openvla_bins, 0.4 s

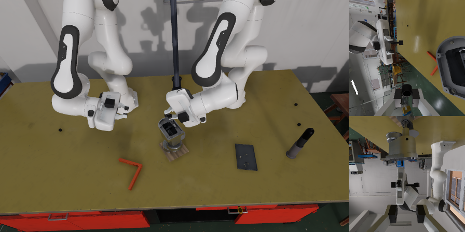R -216 -19 823, 98 13 16, -1 -76 65, 30. L -22 -6 784, -90 31 31, 44 58 69, 15. Camera 884, -4 -67 -74

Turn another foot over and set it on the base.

64 133 159 132 99 157 95 146 143 139 131 190 70 1
